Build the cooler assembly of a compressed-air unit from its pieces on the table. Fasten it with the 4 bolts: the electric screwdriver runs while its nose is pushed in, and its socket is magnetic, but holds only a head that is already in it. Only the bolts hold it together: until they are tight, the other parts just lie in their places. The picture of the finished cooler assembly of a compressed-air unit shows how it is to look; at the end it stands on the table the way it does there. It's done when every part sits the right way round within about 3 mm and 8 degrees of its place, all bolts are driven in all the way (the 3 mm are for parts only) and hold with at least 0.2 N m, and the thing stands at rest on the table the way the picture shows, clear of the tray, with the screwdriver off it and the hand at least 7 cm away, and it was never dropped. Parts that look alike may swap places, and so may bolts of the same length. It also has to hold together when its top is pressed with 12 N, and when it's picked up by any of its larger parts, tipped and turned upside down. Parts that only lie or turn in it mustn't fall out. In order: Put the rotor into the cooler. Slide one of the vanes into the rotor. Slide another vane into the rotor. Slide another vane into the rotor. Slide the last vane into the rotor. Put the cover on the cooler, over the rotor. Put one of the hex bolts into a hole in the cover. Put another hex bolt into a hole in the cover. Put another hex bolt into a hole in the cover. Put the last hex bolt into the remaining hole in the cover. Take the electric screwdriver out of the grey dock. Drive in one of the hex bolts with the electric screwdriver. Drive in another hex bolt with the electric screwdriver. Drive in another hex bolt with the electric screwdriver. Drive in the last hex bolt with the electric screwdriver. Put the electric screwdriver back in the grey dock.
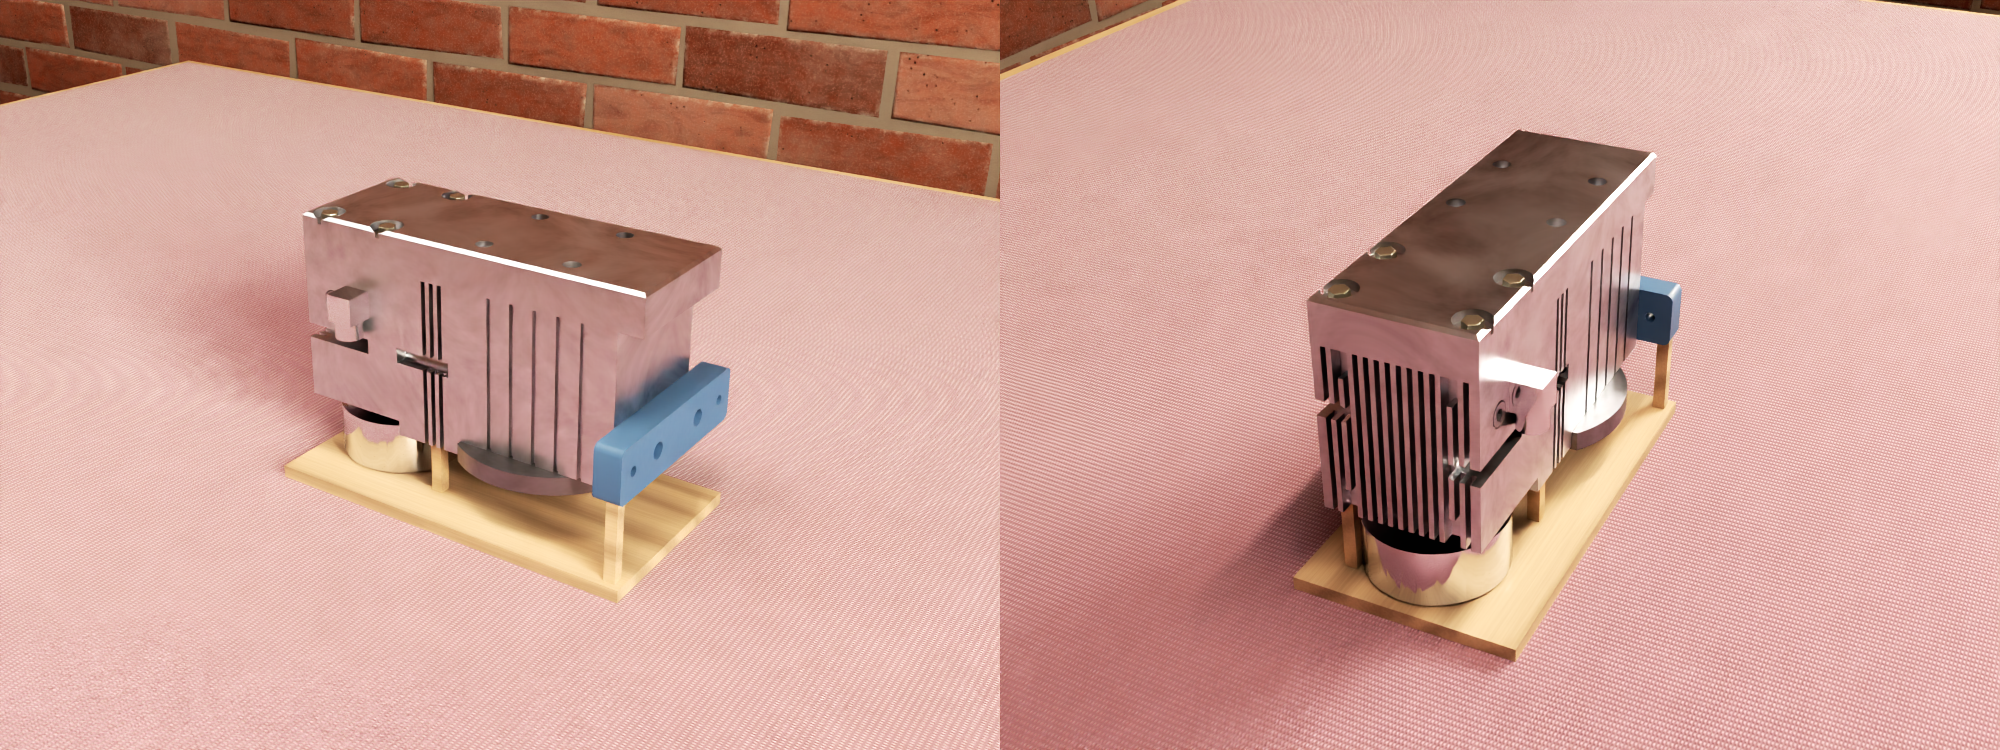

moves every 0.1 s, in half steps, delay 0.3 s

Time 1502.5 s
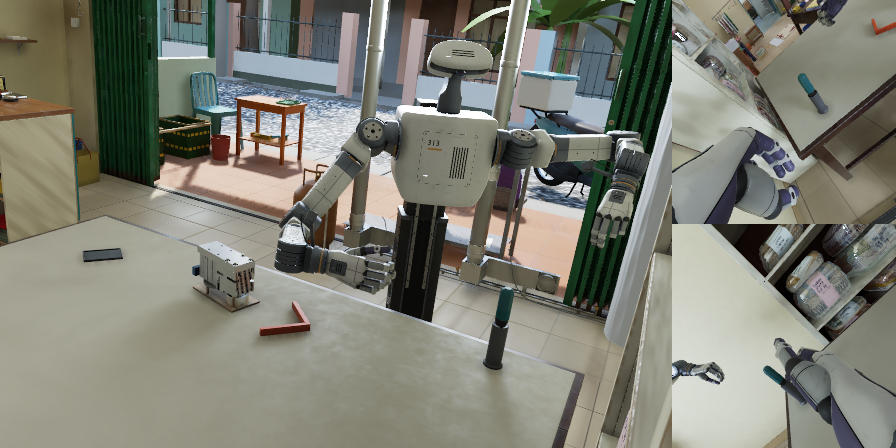C520 R540633567584509554554501416000t565595580i523580605m505584611r487578606l468568591e485641642 L682623604500600500556500583016t515469624i523438625m506438625r490460566l479461560e729576698

R574498482501512498500
R590496479501516498500
R598496478501518496500
R602496479501518496500
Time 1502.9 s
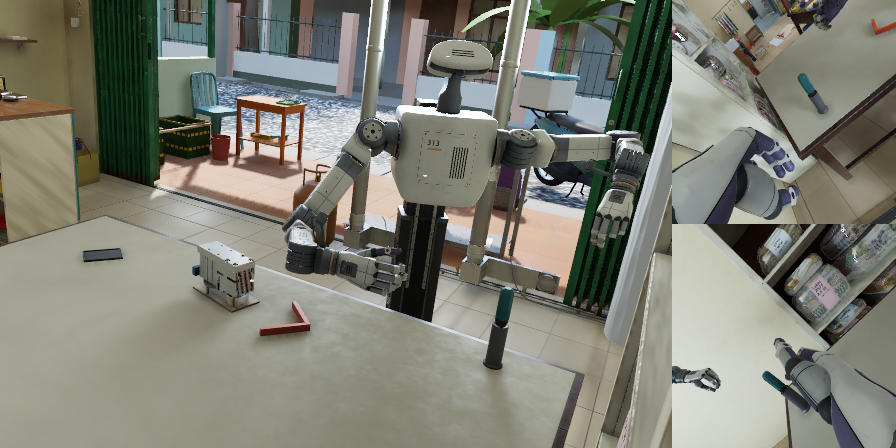C520 R550633564587508549549500413000t565595580i523580605m505584611r487578606l468568591e489644642 L682623604500600500556500583016t515469624i523438625m506438625r490460566l479461560e729576698

R604496478501518496500
R604498477499518496500
R604498477499518496500e547514490
R606496476501518496500
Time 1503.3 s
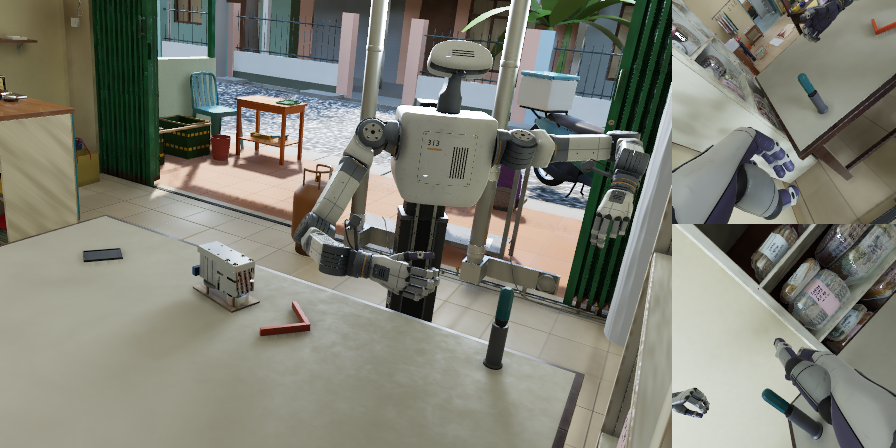C520 R571632559592505538538499408000t565595580i523580605m505584611r487578606l468568591e499649641 L682623604501600500556500583016t515469624i523438625m506438625r490460566l479461560e729576698

R601496475501518498500
R602494477501520498500 L500500500
R596498479499518498500
R582508481499514496500e541502485
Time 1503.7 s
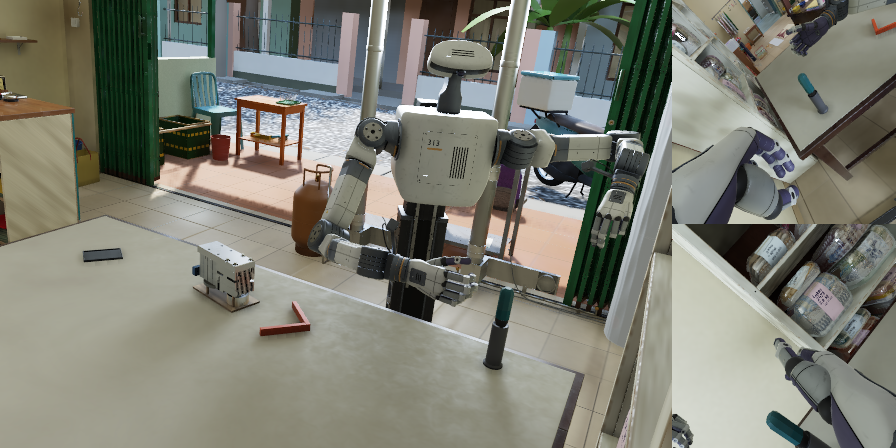C520 R593631554596502527527498404000t565595580i523580605m505584611r487578606l468568591e510651638 L682623604501600500556500583016t515469624i523438625m506438625r490460566l479461560e729576698

R564524483499512498500e528498487
R540540488502510499500
R520548492
R510552497
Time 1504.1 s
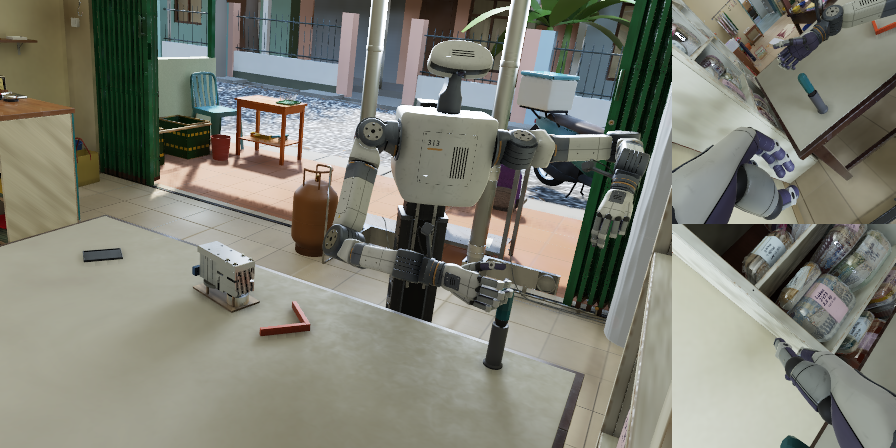C520 R609632550598501518518498402000t565595580i523580605m505584611r487578606l468568591e518652636 L682623604500600500556500583016t515469624i523438625m506438625r490460566l479461560e729576698

R502546499
R501534502
R499520502
R498508501
